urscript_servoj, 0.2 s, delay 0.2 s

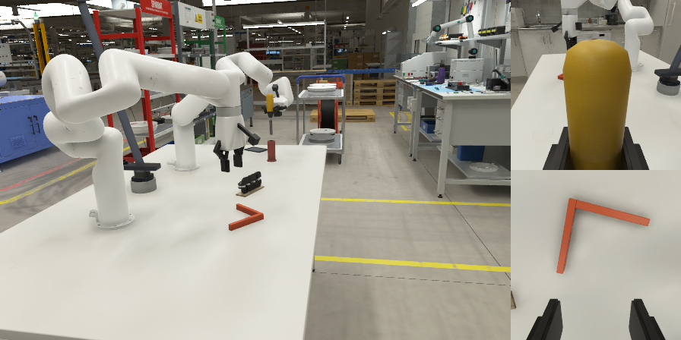R joints 96 -52 -70 133 -49 77 -104, 442 -249 188, 0 0 -100, -42 -91 0, 54. L joints -21 50 -41 76 60 147 -155, 448 502 254, -18 -98 -9, -98 18 0, 35. Camera 764 -1431 507, -20 94 -27, 98 19 -4
servoj([1.6775, -0.9037, -1.2223, 2.3241, -0.8605, 1.3366, -1.8092]) # right
rq_move(100) # right
servoj([-0.3691, 0.8697, -0.7145, 1.3326, 1.0551, 2.5734, -2.7124]) # left
rq_move(155) # left

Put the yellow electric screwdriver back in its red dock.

servoj([1.6748, -0.9022, -1.2175, 2.3252, -0.8615, 1.3376, -1.8087]) # right
servoj([-0.3758, 0.9178, -0.7012, 1.3419, 1.0443, 2.5389, -2.7593]) # left
rq_move(255) # left
